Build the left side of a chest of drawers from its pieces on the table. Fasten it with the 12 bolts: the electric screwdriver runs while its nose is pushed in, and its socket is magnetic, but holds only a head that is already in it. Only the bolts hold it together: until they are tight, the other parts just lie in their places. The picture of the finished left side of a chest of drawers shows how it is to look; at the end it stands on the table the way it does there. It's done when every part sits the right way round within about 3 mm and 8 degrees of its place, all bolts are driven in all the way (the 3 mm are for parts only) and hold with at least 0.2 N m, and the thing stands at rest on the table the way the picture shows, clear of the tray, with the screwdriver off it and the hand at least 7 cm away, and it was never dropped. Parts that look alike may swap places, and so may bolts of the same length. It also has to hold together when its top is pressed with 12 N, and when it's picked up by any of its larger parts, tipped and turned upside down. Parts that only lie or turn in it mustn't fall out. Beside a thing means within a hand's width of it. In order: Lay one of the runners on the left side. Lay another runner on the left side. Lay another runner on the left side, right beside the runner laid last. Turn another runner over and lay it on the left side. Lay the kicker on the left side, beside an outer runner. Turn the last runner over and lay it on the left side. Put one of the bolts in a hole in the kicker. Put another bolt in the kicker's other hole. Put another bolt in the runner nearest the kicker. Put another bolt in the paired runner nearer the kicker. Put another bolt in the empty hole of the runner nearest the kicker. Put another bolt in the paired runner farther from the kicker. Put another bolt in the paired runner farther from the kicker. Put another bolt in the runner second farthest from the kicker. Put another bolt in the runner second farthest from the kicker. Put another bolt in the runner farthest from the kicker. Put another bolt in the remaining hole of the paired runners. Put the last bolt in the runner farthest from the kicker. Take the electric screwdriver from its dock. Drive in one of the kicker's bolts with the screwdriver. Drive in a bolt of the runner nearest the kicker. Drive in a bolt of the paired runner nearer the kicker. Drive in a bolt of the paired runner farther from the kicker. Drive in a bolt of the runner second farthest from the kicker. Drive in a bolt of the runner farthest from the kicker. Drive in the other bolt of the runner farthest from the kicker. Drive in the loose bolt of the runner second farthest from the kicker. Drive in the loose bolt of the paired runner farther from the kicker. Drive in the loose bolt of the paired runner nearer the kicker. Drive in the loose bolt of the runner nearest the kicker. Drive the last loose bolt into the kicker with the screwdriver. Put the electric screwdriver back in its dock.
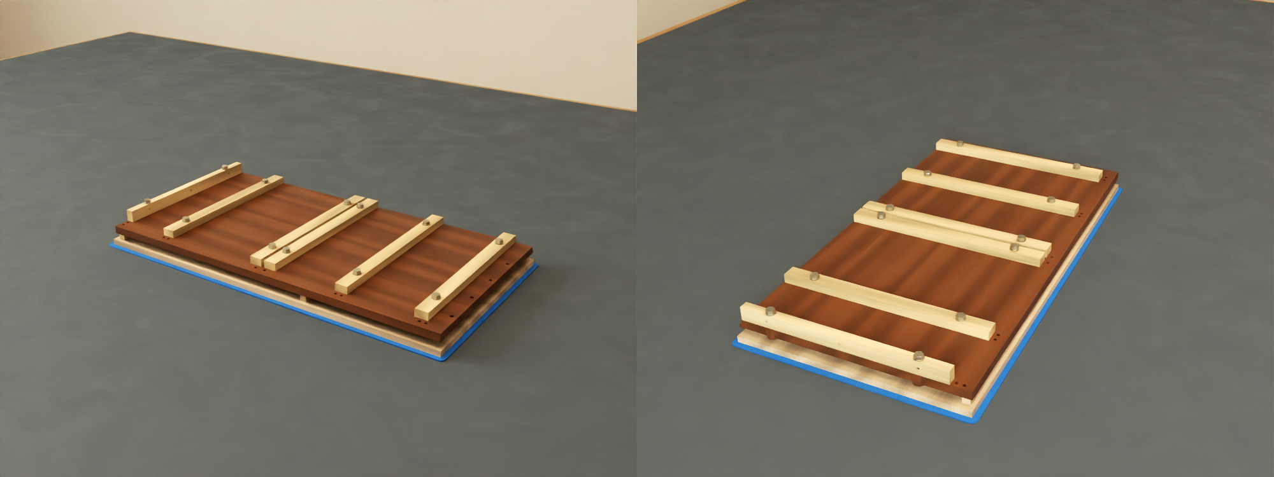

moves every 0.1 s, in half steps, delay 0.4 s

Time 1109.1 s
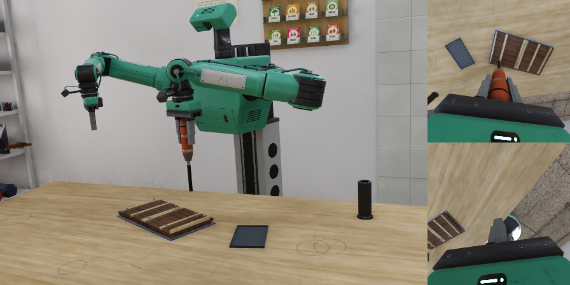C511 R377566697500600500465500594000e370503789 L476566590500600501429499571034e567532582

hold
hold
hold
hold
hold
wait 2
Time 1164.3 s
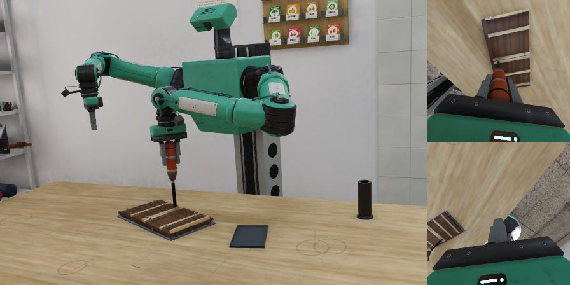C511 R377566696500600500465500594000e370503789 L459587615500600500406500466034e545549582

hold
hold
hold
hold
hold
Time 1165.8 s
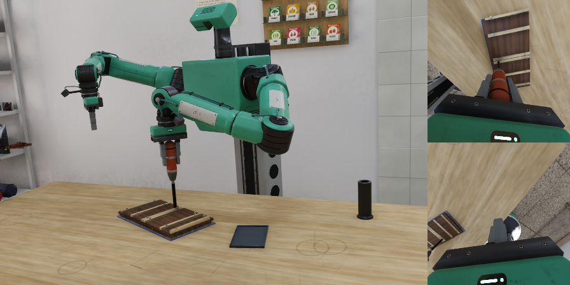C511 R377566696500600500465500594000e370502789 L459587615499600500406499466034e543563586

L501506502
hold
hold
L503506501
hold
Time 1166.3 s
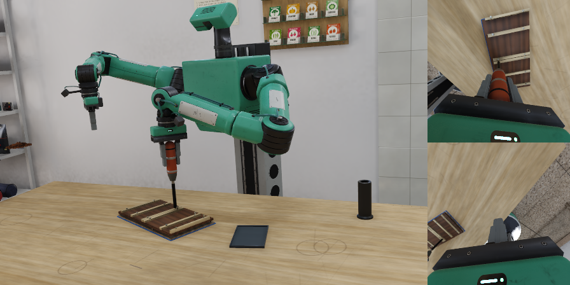C511 R377566696500600500465500594000e370502789 L460587615499600500406499466034e543563586

hold
hold
hold
L503506501
hold
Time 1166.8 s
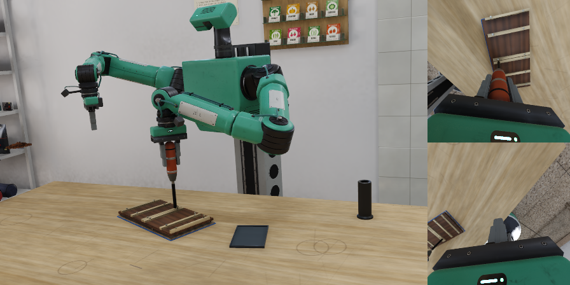C511 R377566696500600500465500594000e370502789 L459588615500600500406499466034e543563586

hold
L500506500
hold
L503506501
L503506501
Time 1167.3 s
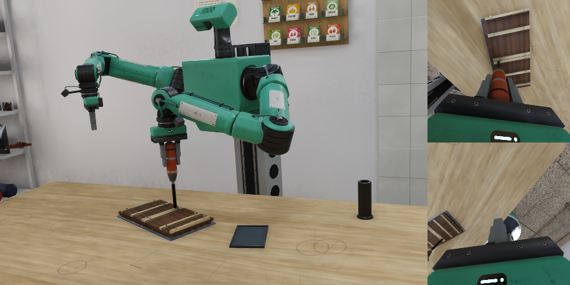C511 R377566696500600500465500594000e370502789 L459588615499600500406499466034e543563586

hold
hold
hold
hold
hold
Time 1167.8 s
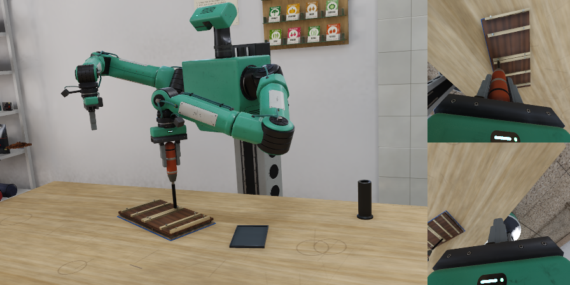C511 R377566696500600500465500594000e370502789 L459588615500600500406500466034e543563586

L503506501
hold
hold
hold
hold
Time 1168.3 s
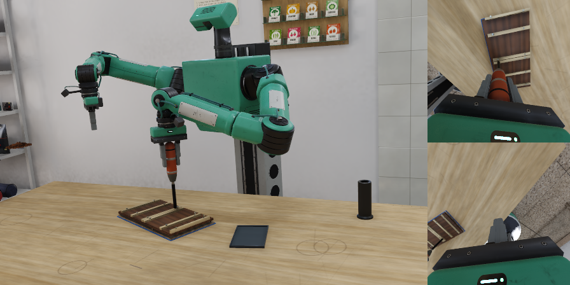C511 R377566696500600500465500594000e370502789 L459588615500600500406500466034e543563586

hold
hold
hold
hold
L503508501
hold
L501506502
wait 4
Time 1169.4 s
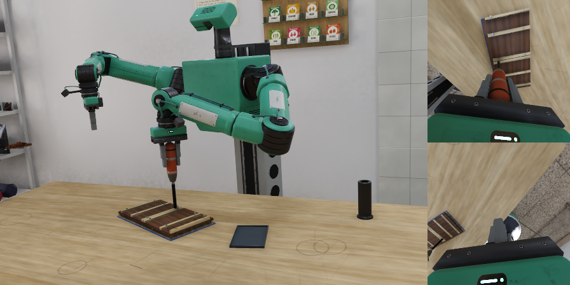C511 R377566696500600500465500594000e370502789 L459588615499600500406499466034e543563586

hold
Le482578531
hold
L502508499
hold
hold
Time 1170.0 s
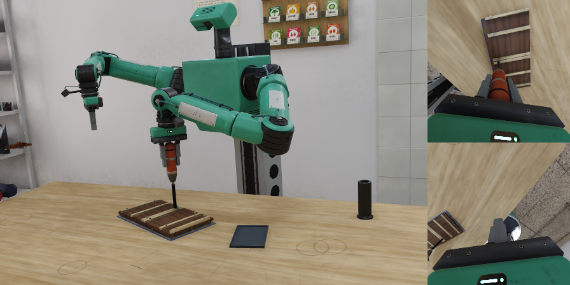C511 R377566696500600500465500594000e370502789 L459588615500600500406500466034e543563586

hold
hold
hold
hold
hold
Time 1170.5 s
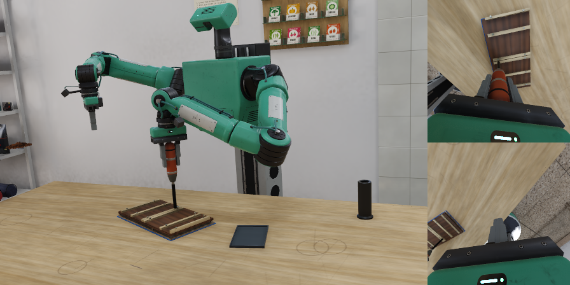C511 R377566696500600500465500594000e370502789 L459588615500600500406500466034e540572590

hold
hold
hold
hold
hold
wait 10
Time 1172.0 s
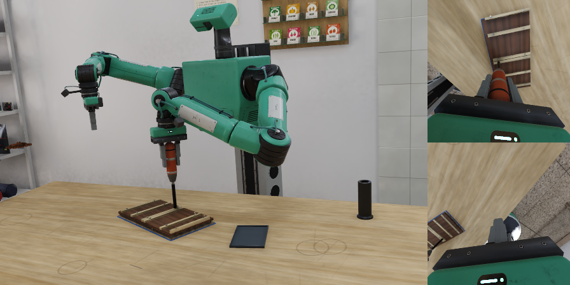C511 R377566696500600500465500594000e370502789 L459588615500600500406500466034e540572590

hold
hold
hold
hold
hold
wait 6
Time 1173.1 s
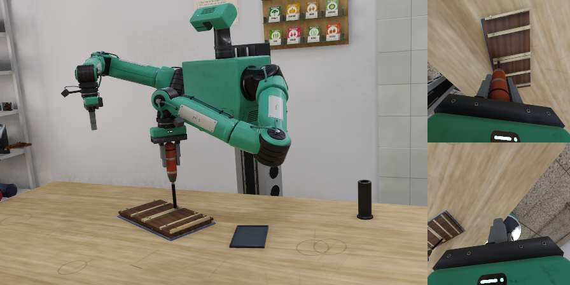C511 R377566696500600500465500594000e370502789 L459588615500600500406500466034e540572590

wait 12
L503502501
L503488501e501486493
L504470498e501462484
L505450493e507438477
L512438488e512426474
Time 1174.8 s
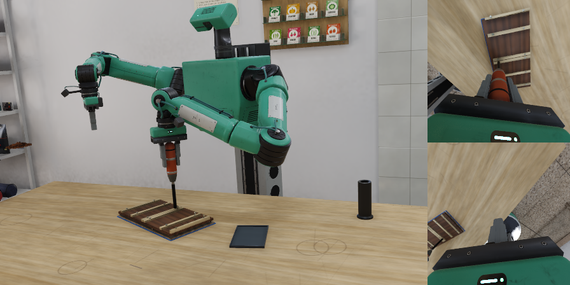C511 R377566696500600500465500594000e370502789 L459588615500600500406500466034e540572590

L515456484e519444480
L515478484
L509490491e511486495
hold
L503496501
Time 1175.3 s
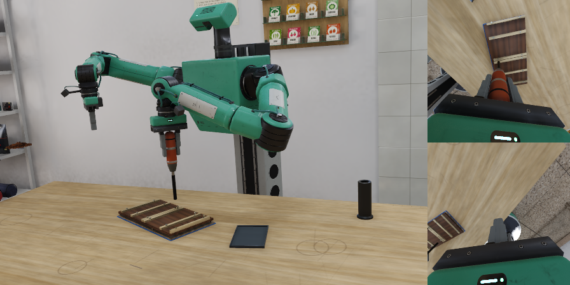C511 R377566696500600500465500594000e370502789 L461578613499600500406499466034e542560586

hold
hold
hold
hold
L501496502
hold
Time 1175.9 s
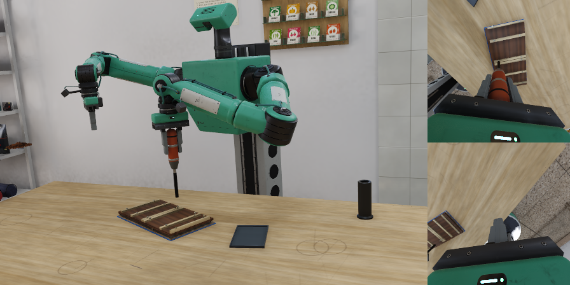C511 R377566696500600500465500594000e370502789 L462577611499600500406499466034e545556584

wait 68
L503500501
L502512504e505492497
L501526506e511484495
L502530508e513482496
L501528506e512482497
L502518504e507484497
L504508503e505486496
L501502502e503486496
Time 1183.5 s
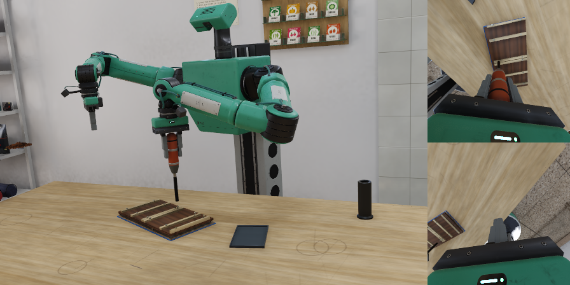C511 R377566696500600500465500594000e370503789 L462581612500600500406500466034e546554583

L501502502
Le501492497
L503500501
hold
hold
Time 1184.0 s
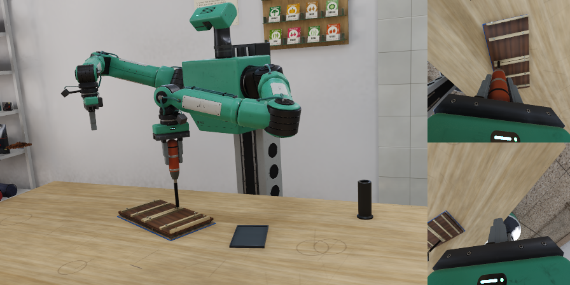C511 R377566696500600500465500594000e370502789 L462585612499600500406499466034e548550583

hold
hold
hold
hold
hold
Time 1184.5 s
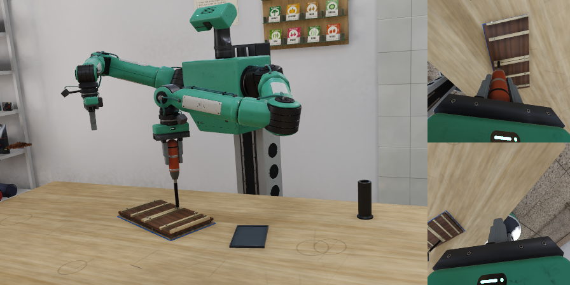C511 R377566696500600500465500594000e370502789 L462586612499600500406499466034e549549582

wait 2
L503502501
L503504501
L503504501
L503504501
hold
L502504499
hold
L503504501
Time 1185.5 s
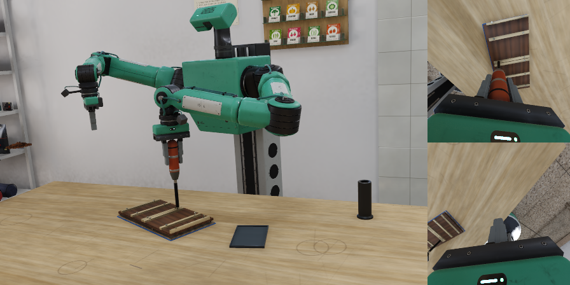C511 R377566696500600500465500594000e370502789 L462586612499600500406499466034e549549582

L503506501500500500500
hold
hold
hold
hold
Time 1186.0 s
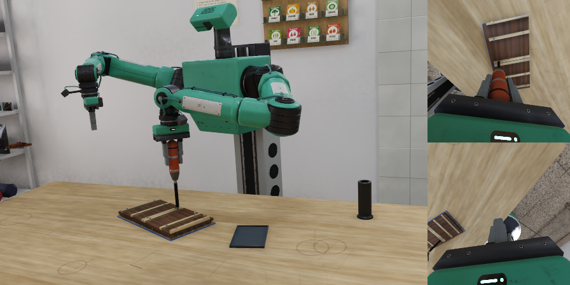C511 R377566696500600500465500594000e370502789 L462586612499600500406499466034e549549582

hold
hold
L503506501
hold
hold
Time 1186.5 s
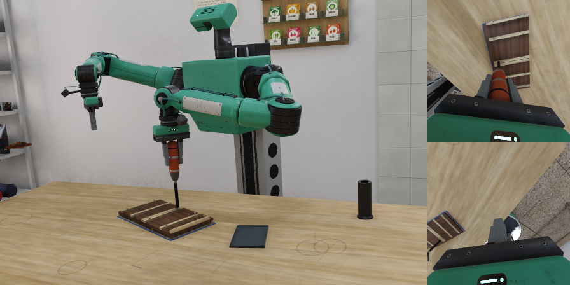C511 R377566696500600500465500594000e370502789 L462586612499600500406499466034e549549582

hold
hold
hold
hold
L503506501
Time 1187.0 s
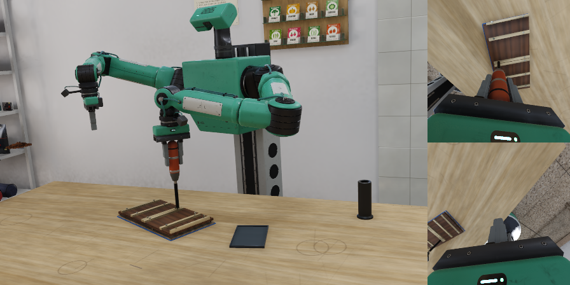C511 R377566696500600500465500594000e370502789 L462587612499600500406499466034e549549582

hold
hold
hold
hold
hold
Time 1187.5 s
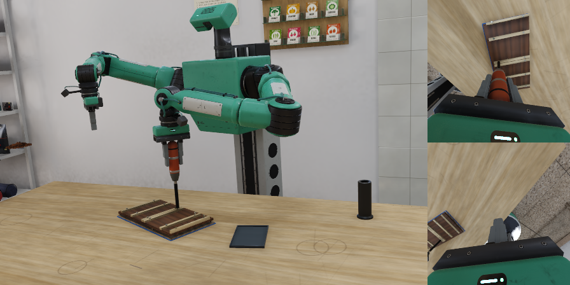C511 R377566696500600500465500594000e370502789 L462587612499600500406499466034e549549582

L501506502
hold
hold
hold
hold
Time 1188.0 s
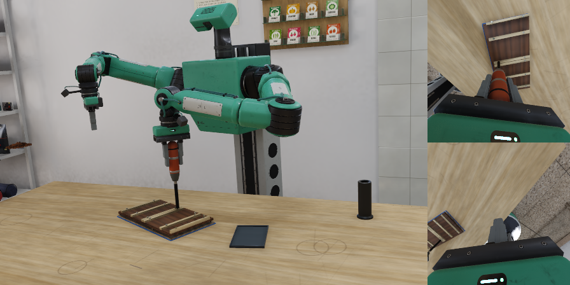C511 R377566696500600500465500594000e370502789 L462587612499600500406499466034e549549582

hold
hold
L503504501
Le479612530
hold
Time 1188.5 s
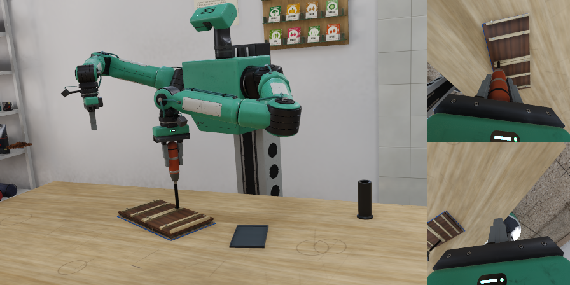C511 R377566696500600500465500594000e370502789 L462587612499600500406499466034e549549582

hold
hold
hold
hold
L502506499
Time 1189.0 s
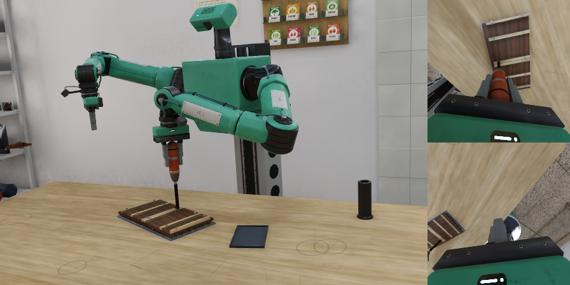C511 R377566696500600500465500594000e370502789 L462587612499600500406499466034e546562586

hold
hold
hold
L501506502
hold
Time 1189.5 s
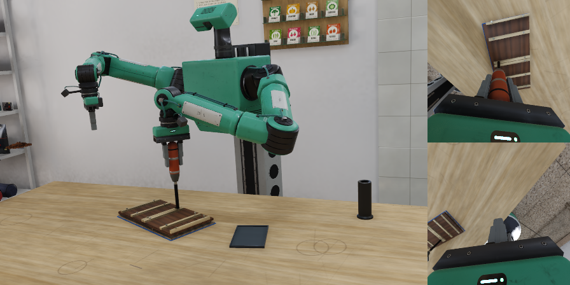C511 R377566696500600500465500594000e370502789 L462588612499600500406499466034e546563586

hold
L503504501
hold
hold
L503506501
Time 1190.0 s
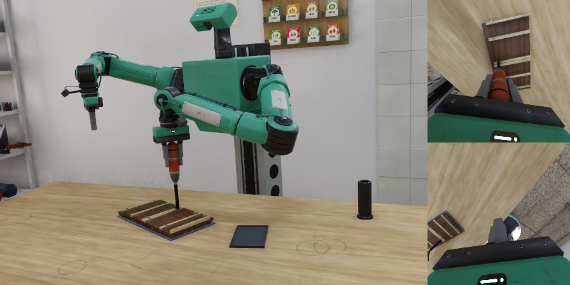C511 R377566696500600500465500594000e370502789 L462588612499600500406499466034e546563586

hold
hold
hold
hold
hold
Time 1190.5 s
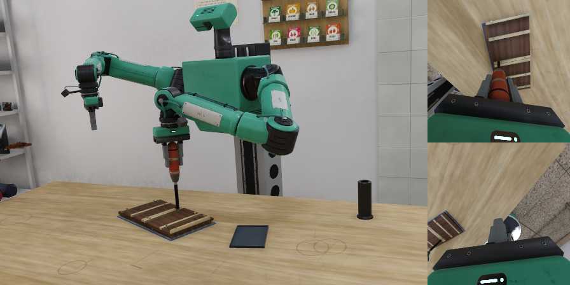C511 R377566696500600500465500594000e370502789 L462588612499600500406499466034e546563586

hold
L501506502
hold
hold
hold
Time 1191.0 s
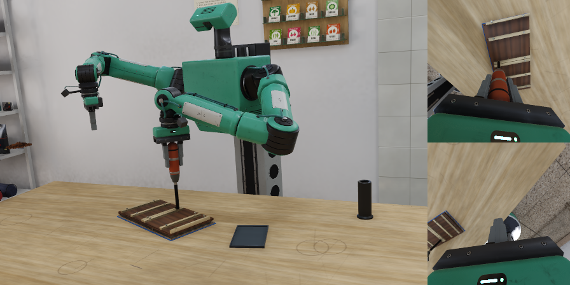C511 R377566696500600500465500594000e370502789 L462588612499600500406499466034e546563586

hold
L503506501
hold
hold
hold
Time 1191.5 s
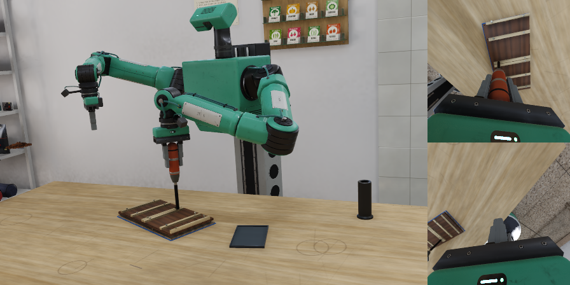C511 R377566696500600500465500594000e370502789 L462588612499600500406499466034e546563586

hold
hold
hold
hold
hold
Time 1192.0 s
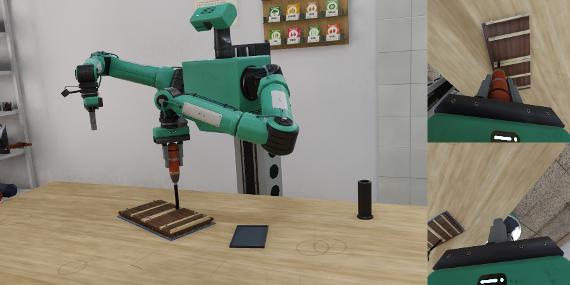C511 R377566696500600500465500594000e370502789 L462588612499600500406499466034e546563586

hold
hold
hold
hold
hold
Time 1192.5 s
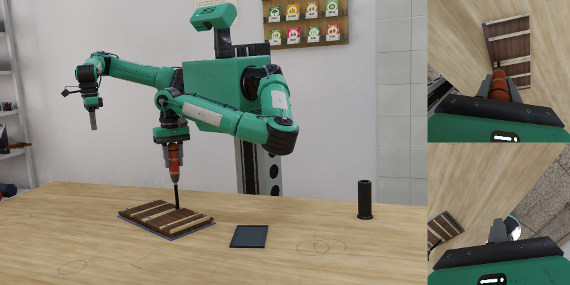C511 R377566696500600500465500594000e370502789 L462588612499600500406499466034e546563586

hold
hold
hold
hold
hold
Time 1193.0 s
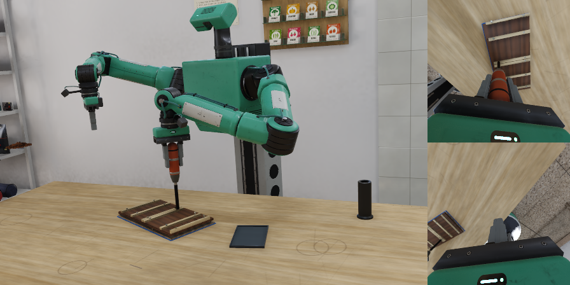C511 R377566696500600500465500594000e370502789 L462588612499600500406499466034e546563586

Le480576532
hold
hold
L502506499
hold
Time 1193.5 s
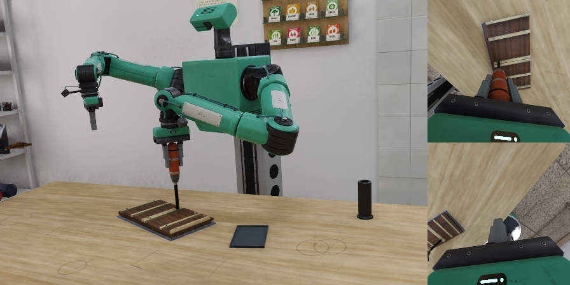C511 R377566696500600500465500594000e370502789 L462588612499600500406499466034e546563586

hold
hold
hold
hold
hold
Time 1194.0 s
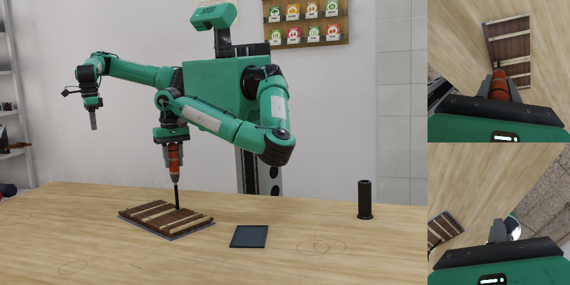C511 R377566696500600500465500594000e370502789 L462588612499600500406499466034e544573590

hold
L503500501
L503488501e501476488
L505472497e507452479
L512458488e516436474
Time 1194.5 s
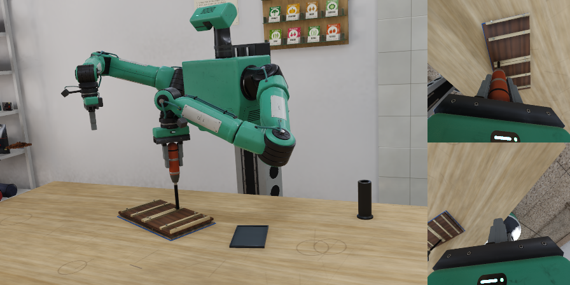C511 R377566696500600500465500594000e370502789 L462588612499600500406499466034e544573590

L527448474e535422472
L544460454e564416476
L553474439e581418483
L554482438e578430491
L546486449e561450497
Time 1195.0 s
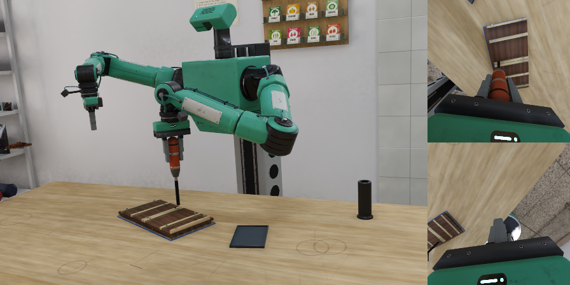C511 R377566696500600500465500594000e370502789 L463583611499600500406499466034e546563586

L530492465
L517496481
hold
L503496501
hold
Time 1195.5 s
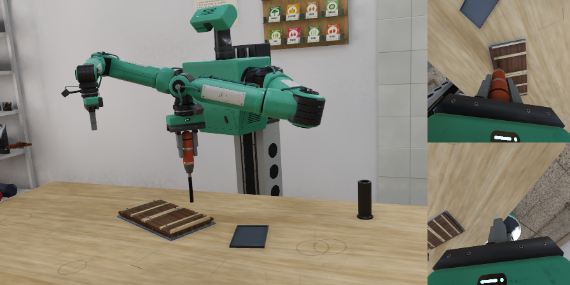C511 R377566696500600501465500594000e370503789 L476577595499600500406499466034e565544582

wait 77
L502502504
L503516505
L501526506
L501530506
L501526506
